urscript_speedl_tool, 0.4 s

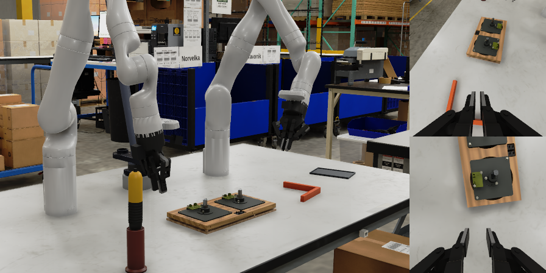R -123 395 1466, 16 98 7, 60 -4 -80, 31. L 269 350 1805, -29 81 -51, -87 0 50, 8. Camera 1275, 0 18 98, 100 -1 0

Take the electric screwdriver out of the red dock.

speedl(in_tool([-0.125, 0.036, -0.043, -0.08, 0.26, 0.18]), a=5) # right
rq_move(146) # right
speedl(in_tool([0.000, 0.000, 0.000, 0.00, 0.00, 0.00]), a=5) # left
rq_move(228) # left
